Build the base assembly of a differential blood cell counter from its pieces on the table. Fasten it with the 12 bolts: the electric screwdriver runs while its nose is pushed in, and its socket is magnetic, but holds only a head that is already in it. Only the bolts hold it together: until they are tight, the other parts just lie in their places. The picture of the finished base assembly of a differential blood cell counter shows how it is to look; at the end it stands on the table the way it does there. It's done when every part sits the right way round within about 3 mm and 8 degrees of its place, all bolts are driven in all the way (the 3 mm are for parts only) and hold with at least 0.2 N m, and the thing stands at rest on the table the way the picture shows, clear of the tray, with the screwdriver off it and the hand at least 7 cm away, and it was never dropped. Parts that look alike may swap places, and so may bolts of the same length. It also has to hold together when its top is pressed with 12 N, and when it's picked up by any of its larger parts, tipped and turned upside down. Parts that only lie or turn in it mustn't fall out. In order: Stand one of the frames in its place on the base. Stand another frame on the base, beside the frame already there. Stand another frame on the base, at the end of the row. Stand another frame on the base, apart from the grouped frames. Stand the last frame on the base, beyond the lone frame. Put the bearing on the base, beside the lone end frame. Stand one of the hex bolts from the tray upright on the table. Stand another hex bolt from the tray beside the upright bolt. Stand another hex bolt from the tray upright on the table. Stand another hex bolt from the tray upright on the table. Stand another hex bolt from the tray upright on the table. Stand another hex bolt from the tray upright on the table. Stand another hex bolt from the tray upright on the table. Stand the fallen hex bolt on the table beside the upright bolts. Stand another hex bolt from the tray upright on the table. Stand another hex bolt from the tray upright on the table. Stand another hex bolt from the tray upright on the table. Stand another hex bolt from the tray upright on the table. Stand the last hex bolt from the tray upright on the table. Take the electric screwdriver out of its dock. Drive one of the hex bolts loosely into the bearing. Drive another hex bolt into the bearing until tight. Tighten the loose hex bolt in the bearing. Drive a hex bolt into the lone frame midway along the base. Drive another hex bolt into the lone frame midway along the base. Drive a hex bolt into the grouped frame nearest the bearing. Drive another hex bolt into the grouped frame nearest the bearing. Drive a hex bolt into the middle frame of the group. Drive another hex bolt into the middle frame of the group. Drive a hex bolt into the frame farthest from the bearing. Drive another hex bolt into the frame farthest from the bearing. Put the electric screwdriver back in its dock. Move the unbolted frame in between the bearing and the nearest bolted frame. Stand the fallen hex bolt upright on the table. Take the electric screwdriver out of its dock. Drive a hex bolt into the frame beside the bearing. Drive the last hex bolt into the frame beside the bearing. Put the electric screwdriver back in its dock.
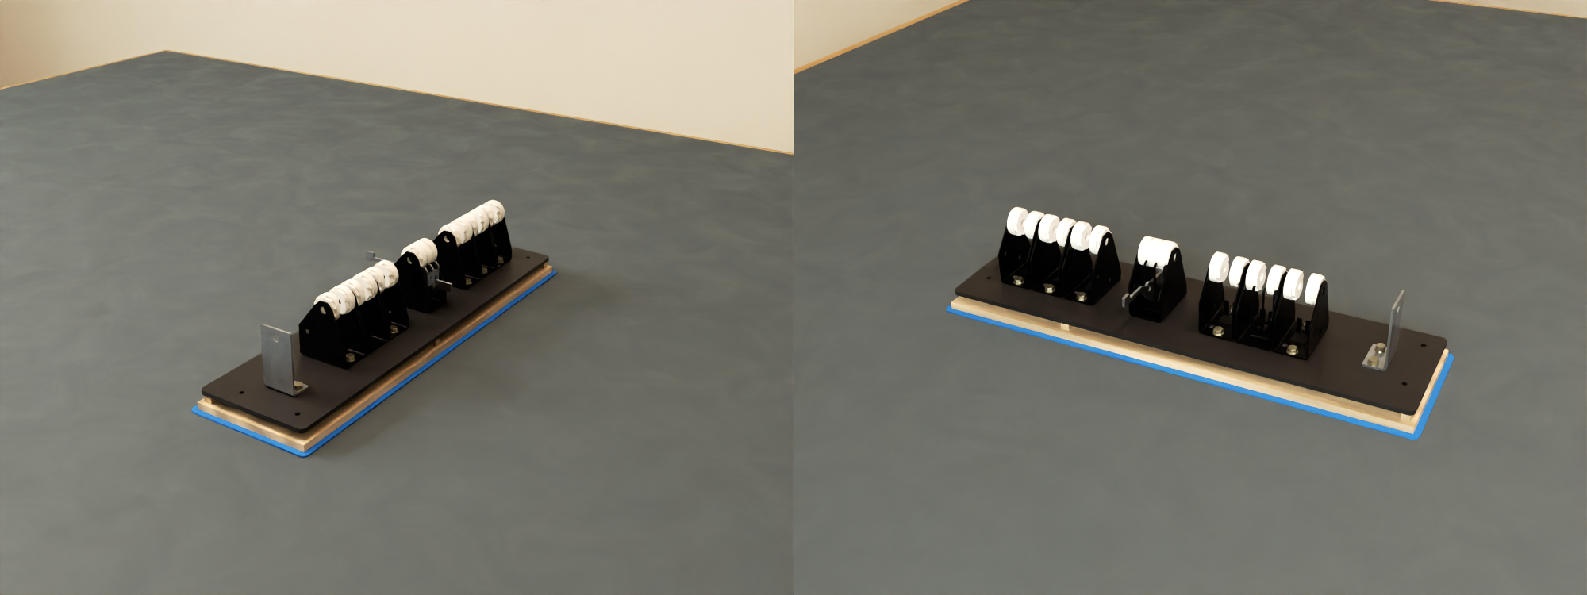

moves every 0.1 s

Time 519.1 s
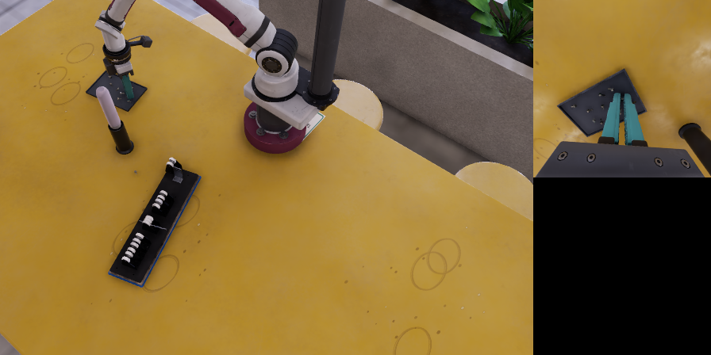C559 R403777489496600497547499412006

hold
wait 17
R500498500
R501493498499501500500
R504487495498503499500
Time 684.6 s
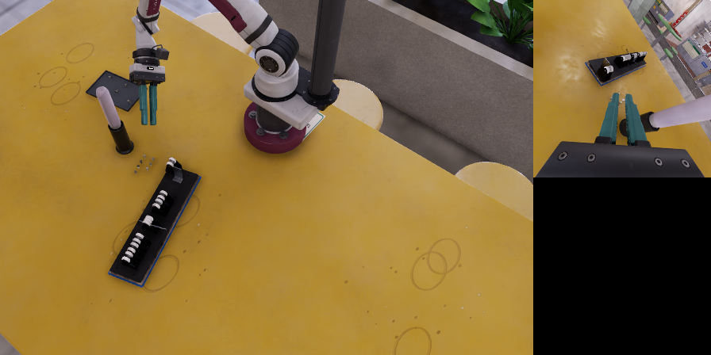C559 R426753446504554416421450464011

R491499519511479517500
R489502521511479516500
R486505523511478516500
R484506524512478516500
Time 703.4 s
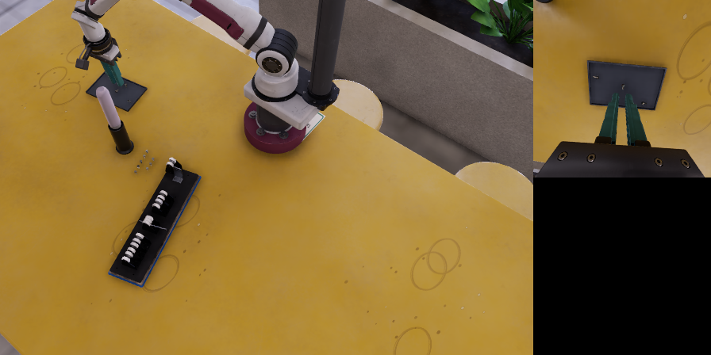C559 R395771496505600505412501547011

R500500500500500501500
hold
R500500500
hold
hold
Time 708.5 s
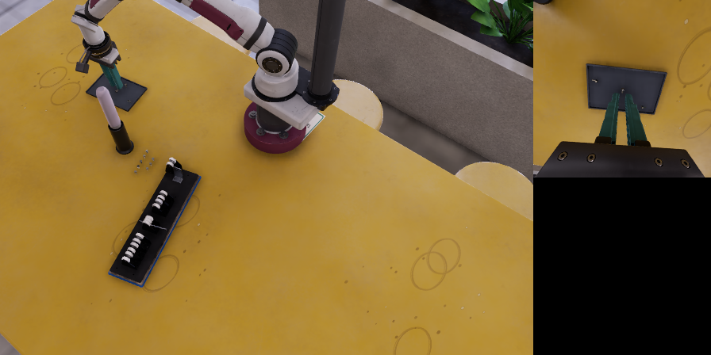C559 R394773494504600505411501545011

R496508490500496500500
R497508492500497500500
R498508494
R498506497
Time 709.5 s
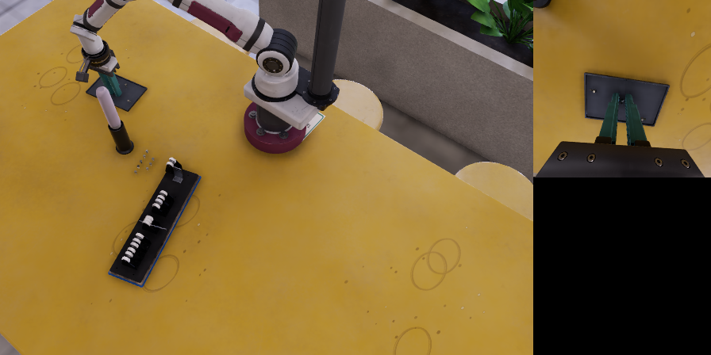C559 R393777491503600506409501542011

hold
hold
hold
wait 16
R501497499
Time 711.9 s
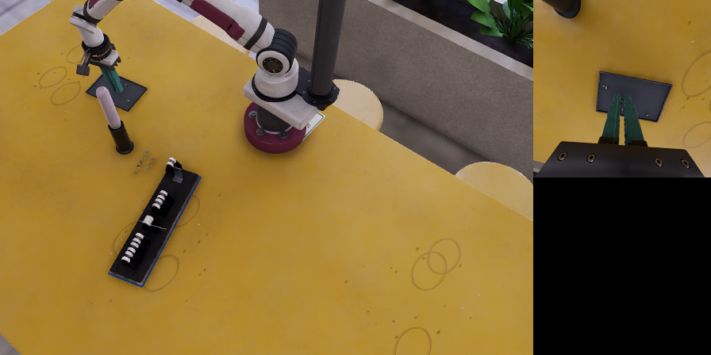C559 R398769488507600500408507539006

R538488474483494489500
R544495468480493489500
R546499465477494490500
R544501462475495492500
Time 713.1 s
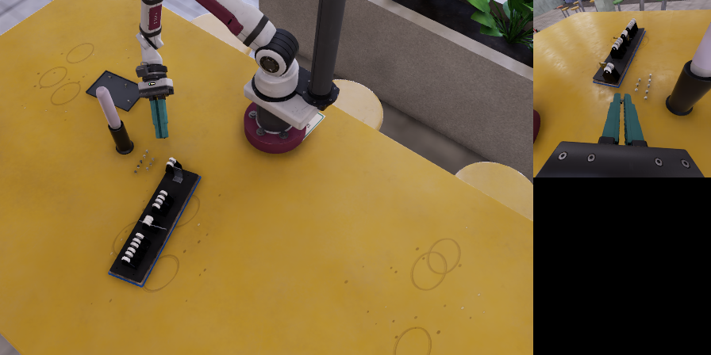C559 R433766443509553416403525506006

R494500478481514516500
R490503484485516517500
R488506491489517517500
R489510497494515514500
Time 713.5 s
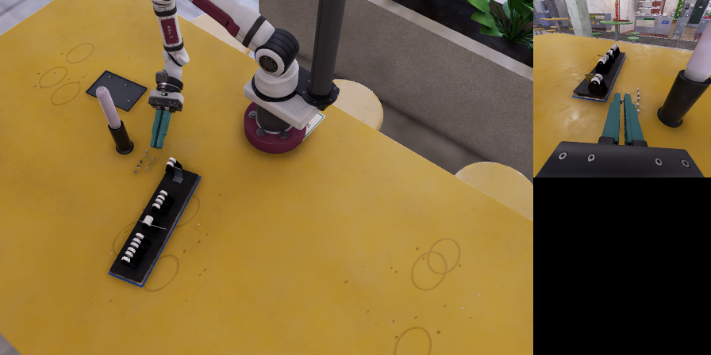C559 R429768437479534408403505524006

R492515500497511509500
R496516501499506504500
R499514500
R501509500501501500500
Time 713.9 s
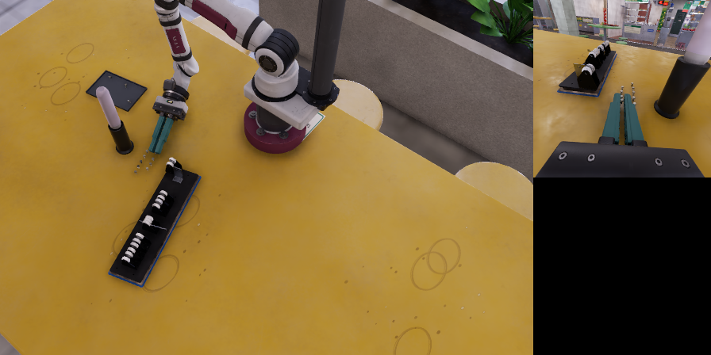C559 R427773437470531410405500531006

R501505500
R500503500
hold
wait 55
R500500500500500500514
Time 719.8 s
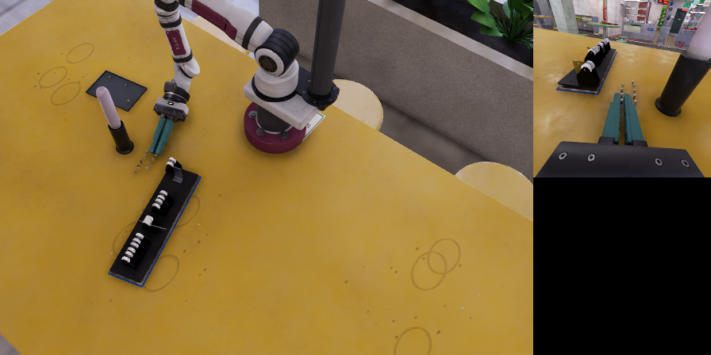C559 R427775437470532410405500532006

R500500500500500500507
hold
hold
R501499501
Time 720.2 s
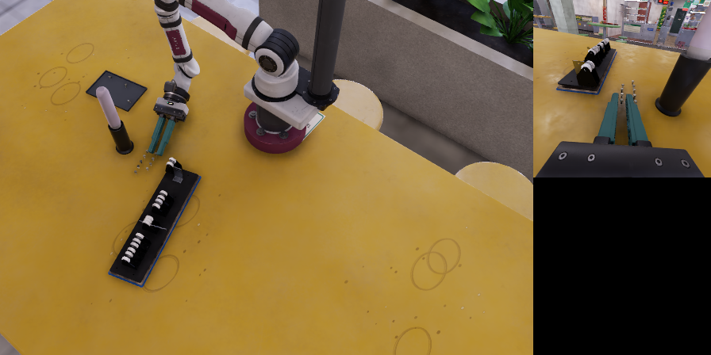C559 R427775437470532410405500532013

R501498503
R501495504
R502492505
R503488506
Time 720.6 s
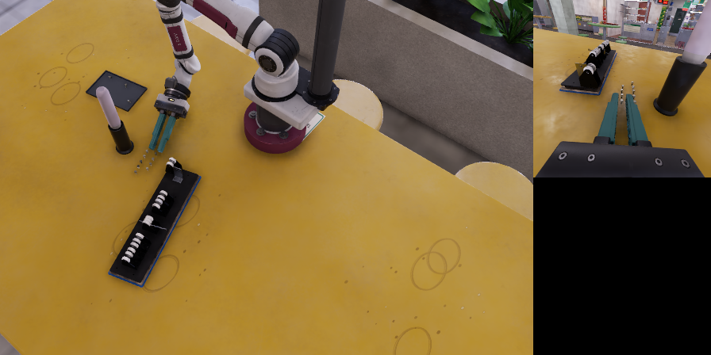C559 R428772439470532410405500532013

R503484507500499499500
R503480508501496497505
R504474509503491494500
R503472512505487491500
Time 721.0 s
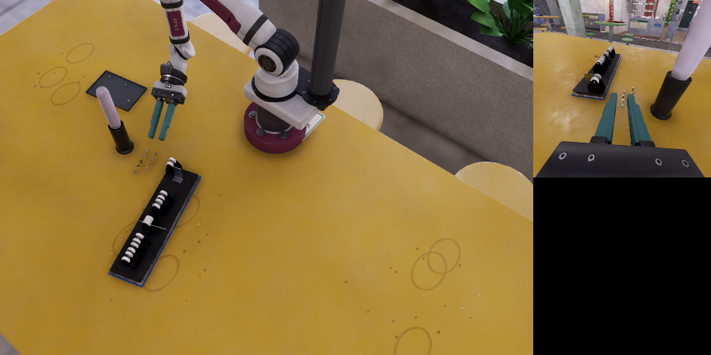C559 R430763443479536409403505524018

R502474517508485488500
R500480524512485486500
R497488531517487485500
R492495537521489486500
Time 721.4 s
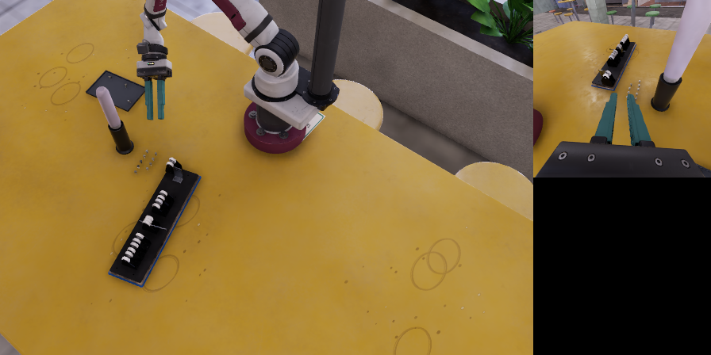C559 R429756453505555417403521508018

R486501542524492488500
R481506546525495490500
R476510548526498492500
R473513548526500495500
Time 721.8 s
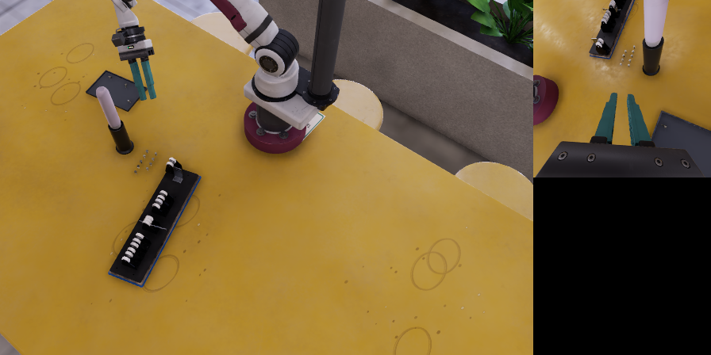C559 R422758472519579441406532512018

R470514547525502497500
R468515547525503499500
R467517545524505501500
R465518543524506504500
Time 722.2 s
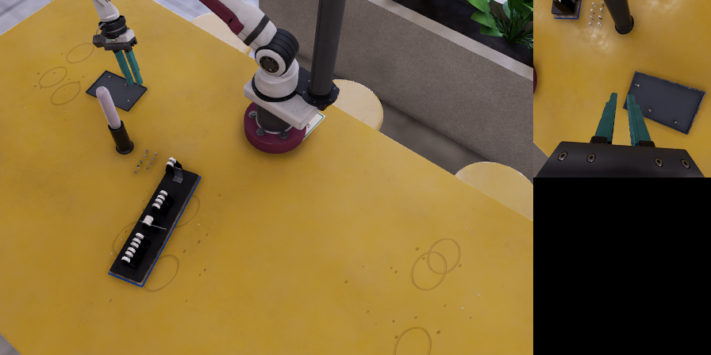C559 R409764491518593469407527526018

R462517541523507506500
R460514539522507507500
R460512537521507508500
R465509532518507508500
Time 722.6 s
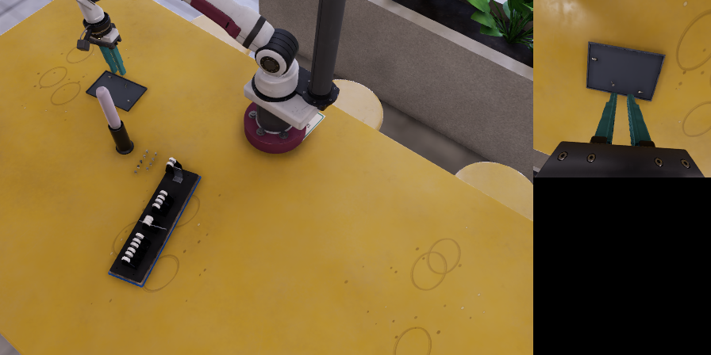C559 R394770506509600496409510541018

R475506523513505507500
R484504513508503505500
R492502506
hold
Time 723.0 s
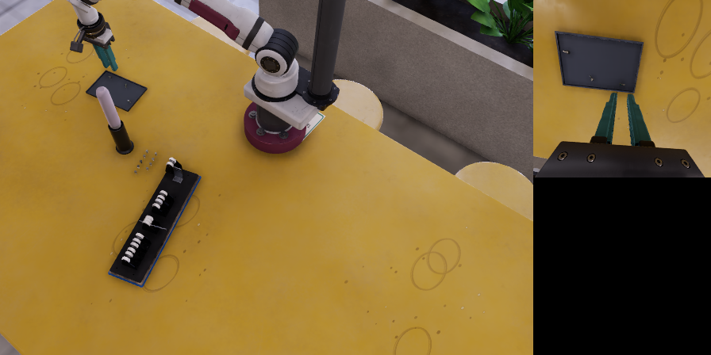C559 R388771511504600505411501545018

hold
hold
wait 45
R499502497
R498505494
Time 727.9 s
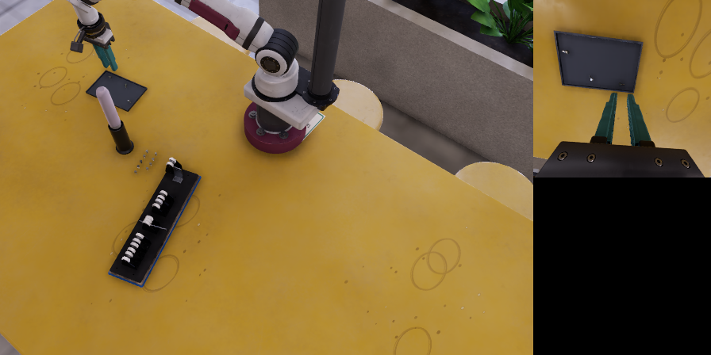C559 R388771511503600505411501545018

R497508491
R496510490
R497510491
R499509495
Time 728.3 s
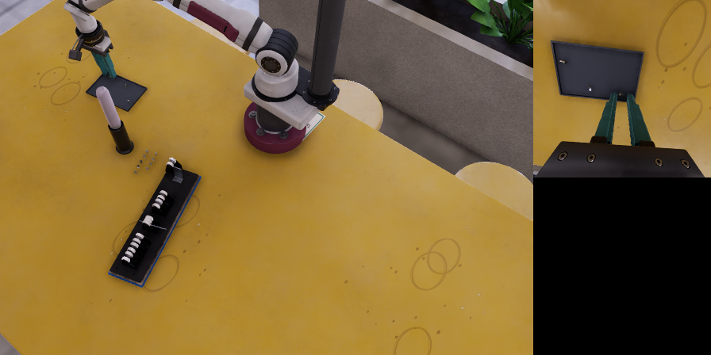C559 R387775507504600505411501545018

R500506498
R500504499500500500488
hold
hold
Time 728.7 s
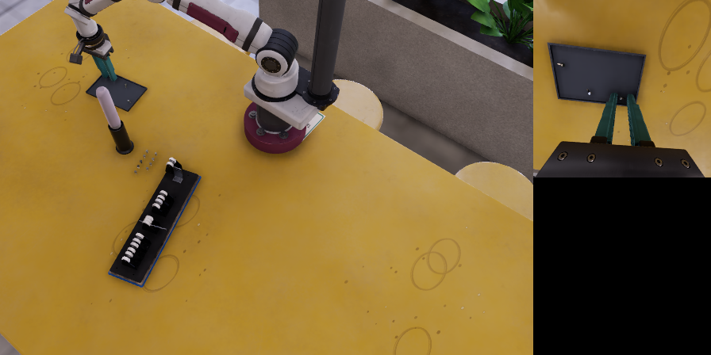C559 R387777507504600505411501545018

hold
hold
R500498500
R500495498
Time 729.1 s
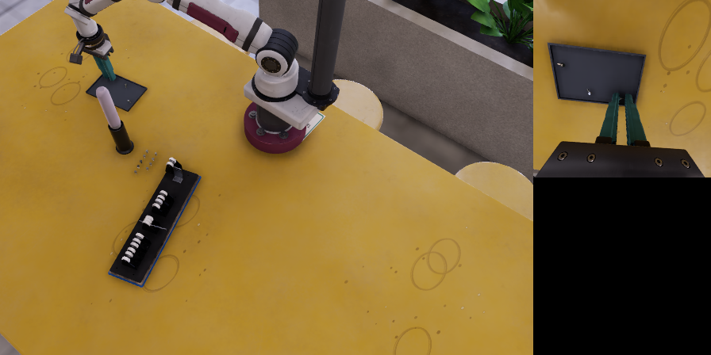C559 R387776507503600505411501545010

R500493495
R501493490
R501497487500501500500
R501502487
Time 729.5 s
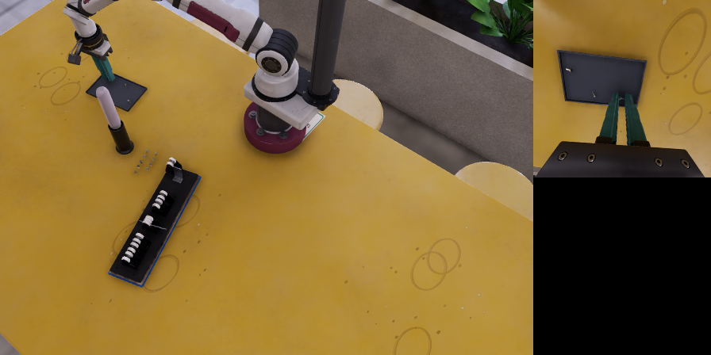C559 R387774503503600505411500545010

R501505491
R501505495
R500505498
R500504500500500500514
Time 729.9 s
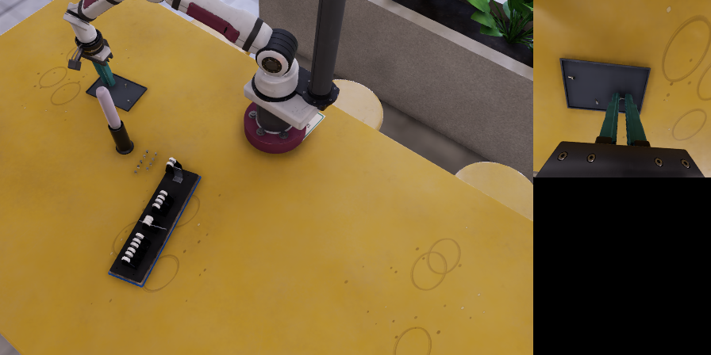C559 R387776501503600505411501546010

R500502500500500500508
hold
hold
hold
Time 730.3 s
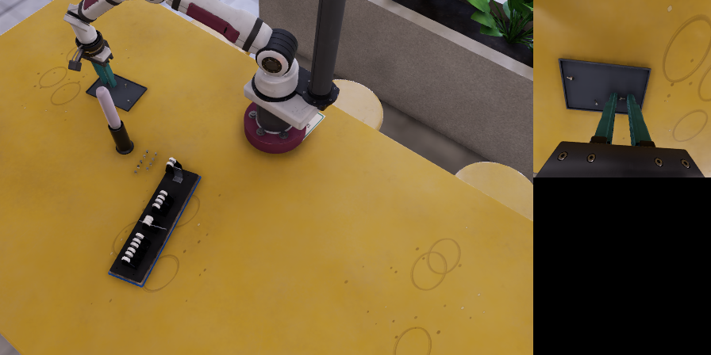C559 R387777501503600505411501546018

R500498500
R499493500
R499490500500498500500
R499490500500496500500
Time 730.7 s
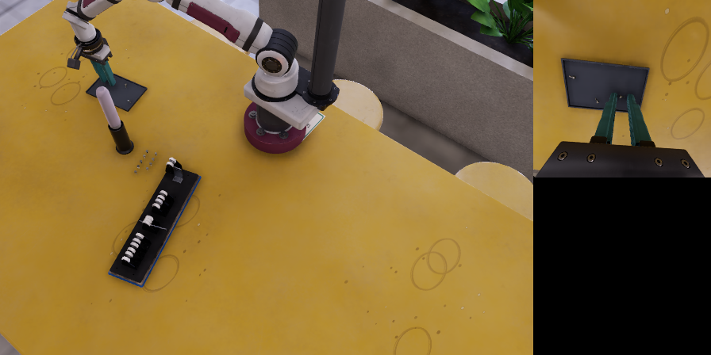C559 R387774501503600505411501545018

R499490500500490500500
R499490501499483500500
R499490502499477500500
R499492502499474500500
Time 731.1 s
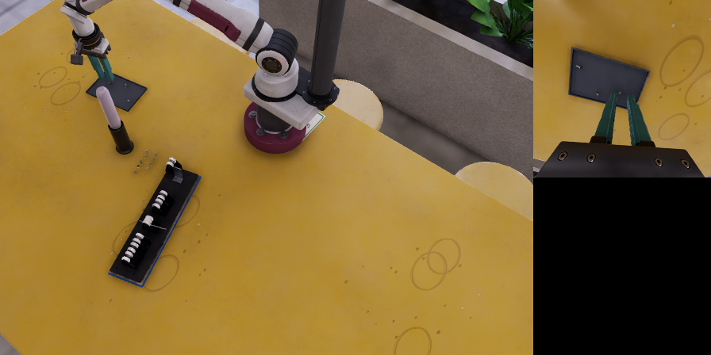C559 R387770501502600505403501525018

R498494501500473500500
R498496501500473500493
R497497501500472500500
R497498501500472500500
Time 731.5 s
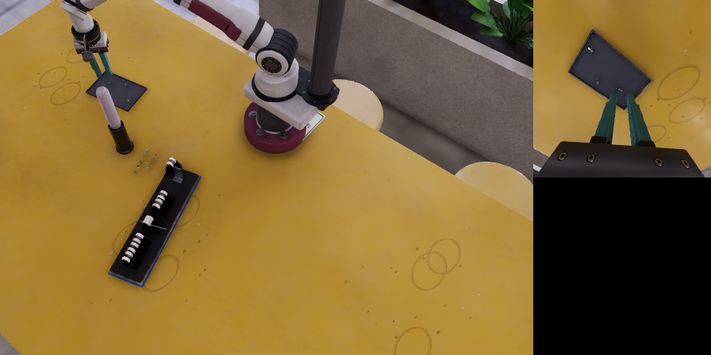C559 R386768501500600505401500486014

R497500502500473500500
R498501503500473500500
R498503502500473500500
R498504502501473500500
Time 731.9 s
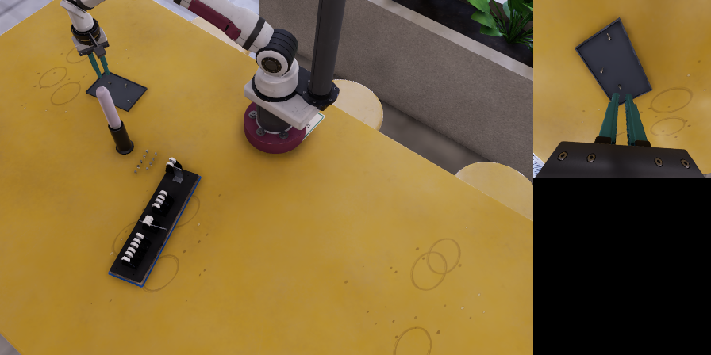C559 R384769502498600504414500449011

R498505501501474500500
R498505501501475501500
R499504501500480501500
R500503501500487500500
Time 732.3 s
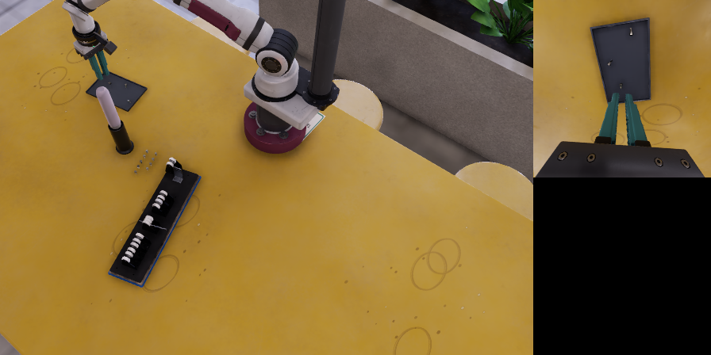C559 R384771503496600504436500423011

R500502501500493500500
hold
hold
hold
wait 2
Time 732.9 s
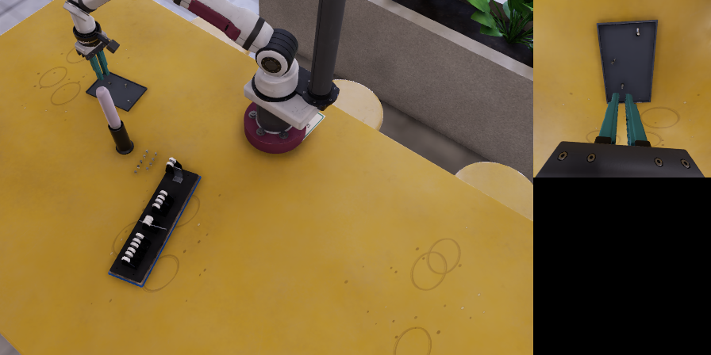C559 R384771503495600503441500419011

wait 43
R501501499500501500500
R504503496500502500500
R507506494500504500500
R510509493500505500500
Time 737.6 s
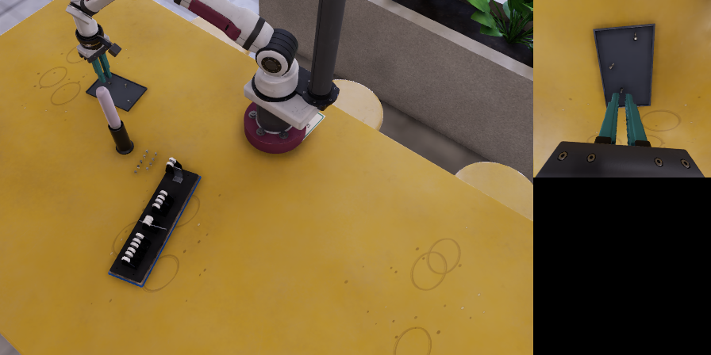C559 R386773501495600504438500421011

R510510493500505500500
R507509495
R503507498500502499500
R501506500
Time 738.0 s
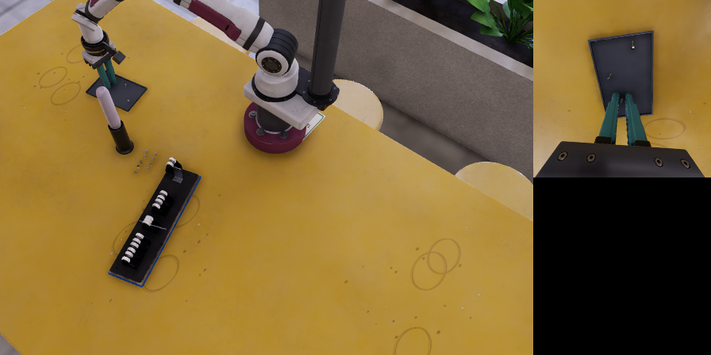C559 R388776499496600504435500424011

hold
hold
R500501500500500500489
hold
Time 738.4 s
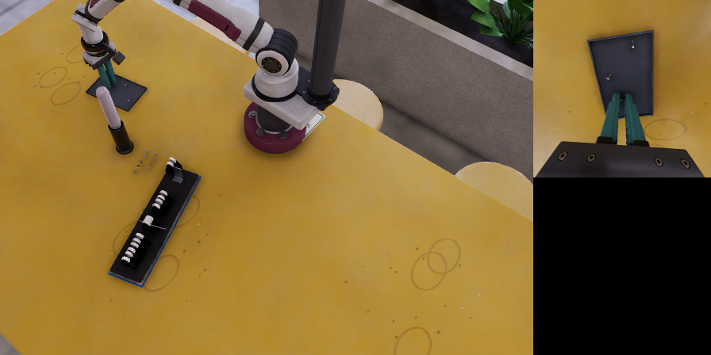C559 R388777499496600504435500424007

hold
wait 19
R501499500
R503493499499500500500
R508487495497501498500
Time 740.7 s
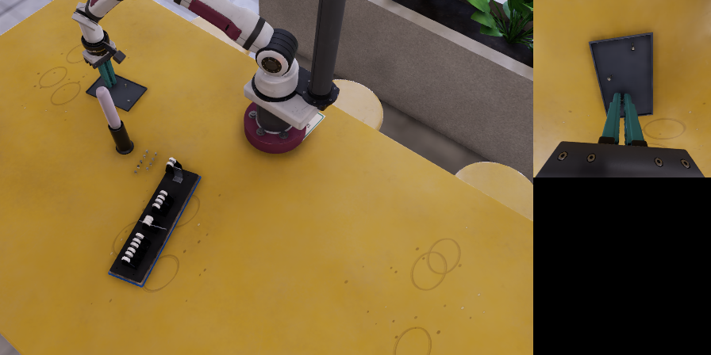C559 R389775499496600503435500424006

R519484486492504494500
R530484478488507491500
R539484471484509489500
R543484466481510488500
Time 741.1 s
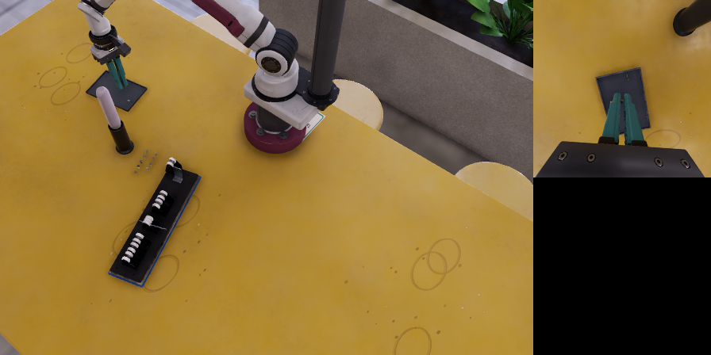C559 R402768490507599486427495432006

R543484461479511487500
R540484459478512488500
R536483458478513488500
R532482459477515489500
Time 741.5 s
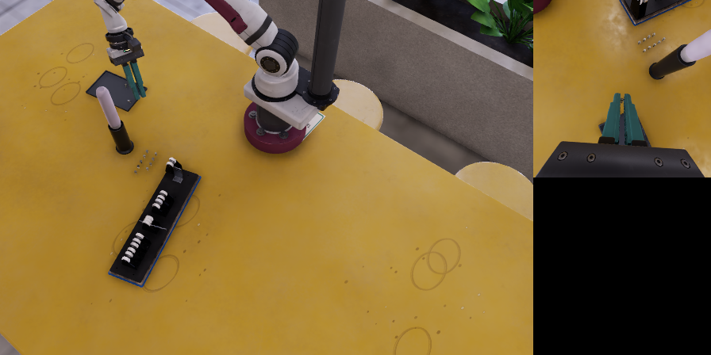C559 R417762473516589456415490448006

R528482459476516489500
R523485459476516490500
R518489460477517491500
R513494463478519493500
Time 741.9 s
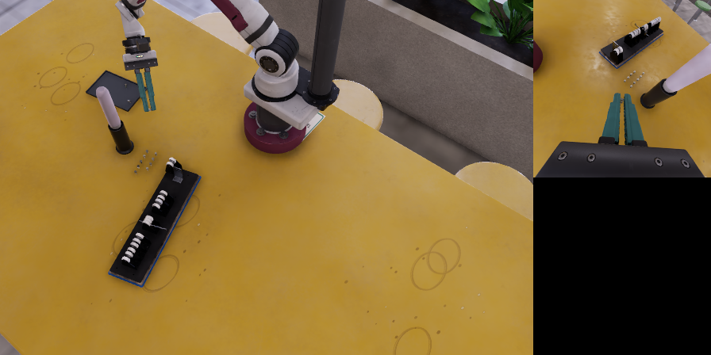C559 R426756457512568428404489473006

R507499467479520494500
R502505472480521494500
R498511477481522495500
R494517481482523496500
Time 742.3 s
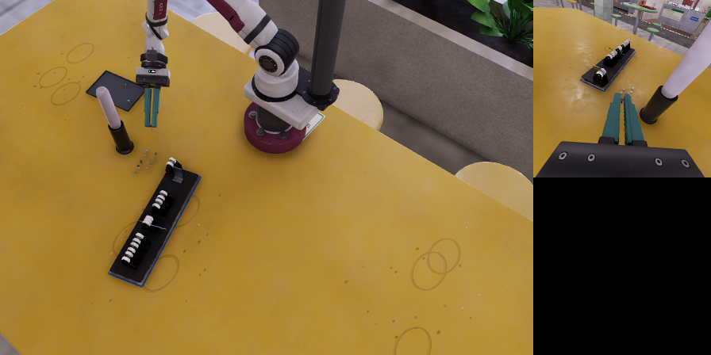C559 R426759446493545411400493505006

R491524487485523496500
R490528492488521497500
R493529496493515498500
R496526499497509499500
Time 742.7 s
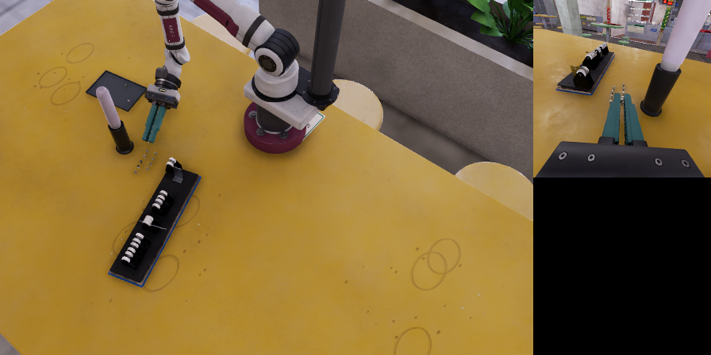C559 R423770443472532409404499530006

R498520500499504499500
R500513501
R500507501
hold
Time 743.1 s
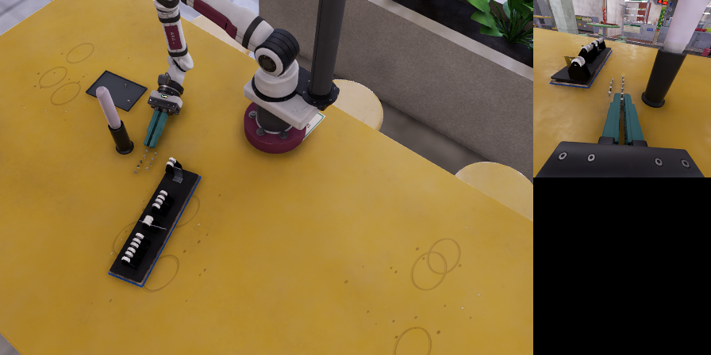C559 R423775443470532410405500532006

R500501500
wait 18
R500500500500500500514
R500500500500500500507
hold
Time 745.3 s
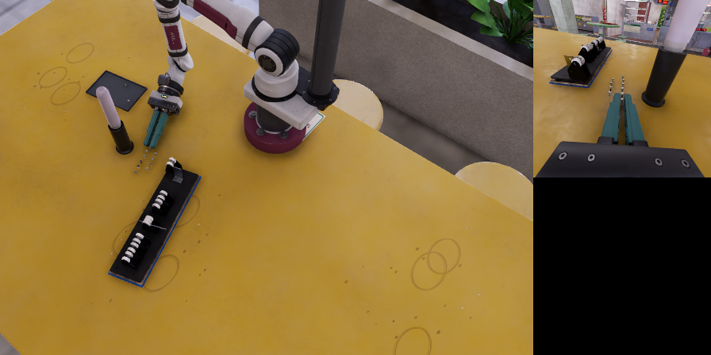C559 R423775443470532410405500532015

hold
hold
R500499501
R501497503
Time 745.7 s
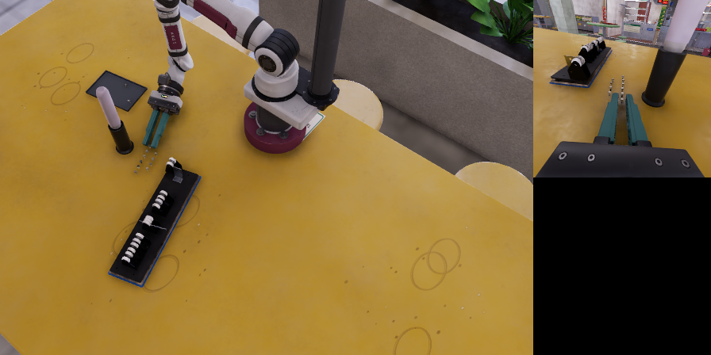C559 R423775444470532410405500532013

R502494505
R502490507
R503486507501499501500
R504483507502498503500
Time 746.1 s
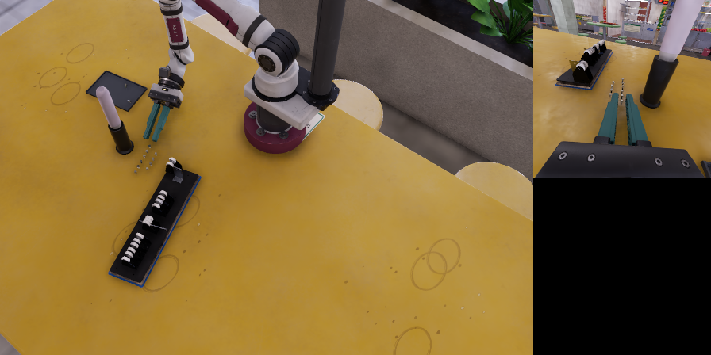C559 R424770446470533410405499531013

R505481505504494507500
R506480503507488512500
R507481502509483516500
R508482503511481519503
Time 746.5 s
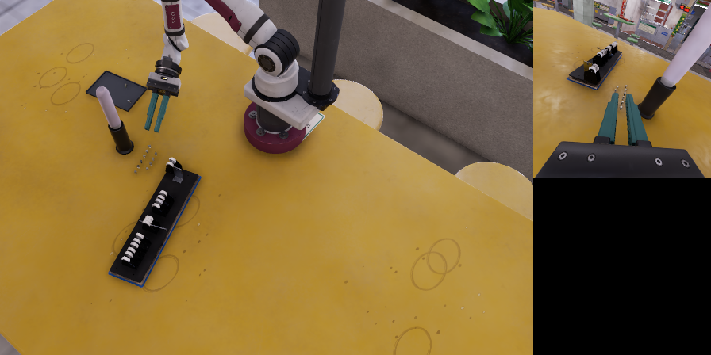C559 R427762448479538410403479513013

R507484504511480520500
R505486505510480520500
R504488507510479520495
R504489508510479520500
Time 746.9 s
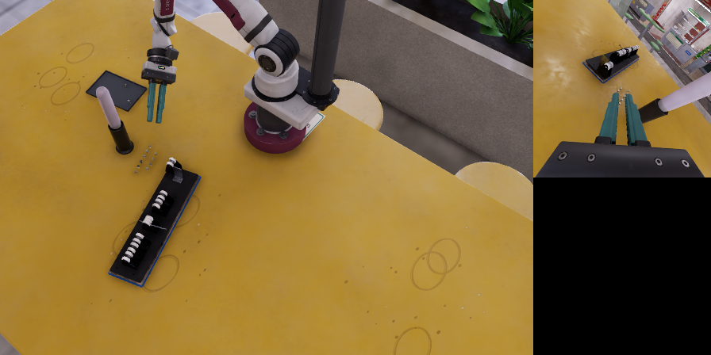C559 R429756450492548413414452481011

R503491509509479519500
R502492510509479519500
R501494511509478518500
R500496512509478519500
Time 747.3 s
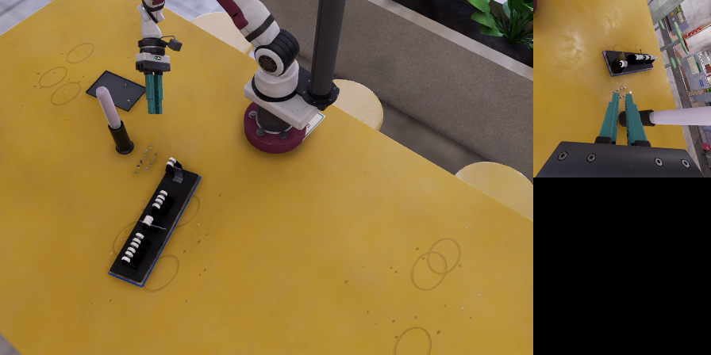C559 R430753455504559419440437451011

R499498512508478518500
R498499513508478518500
R497501513508477518500
R496501514508477518500
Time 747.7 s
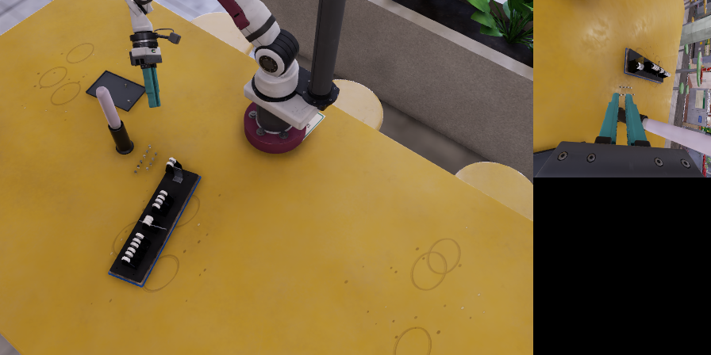C559 R429753460511569429477432430011

R494502515507477517500
R493504516507476516500
R492506518508476516500
R491508519508476516500
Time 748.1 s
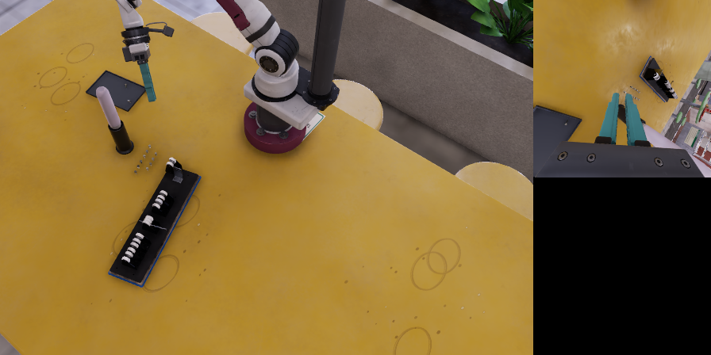C559 R426755467516579441518439423011

R489508519507476516500
R488509518507475515500
R486509518508475515500
R485510519508475515500
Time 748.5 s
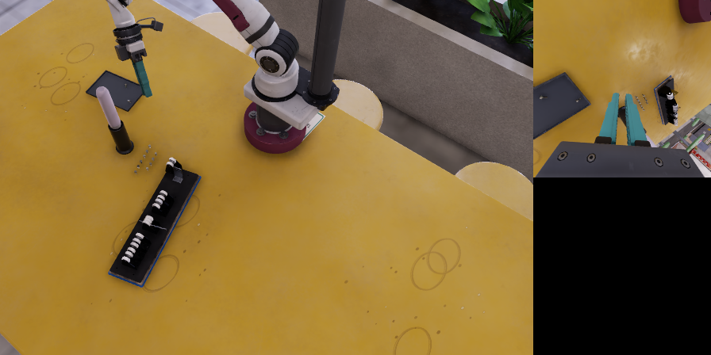C559 R421759474516588455556454431011

R483510519508475514500
R482511519508474514500
R481512518509474513500
R480512518509474513500
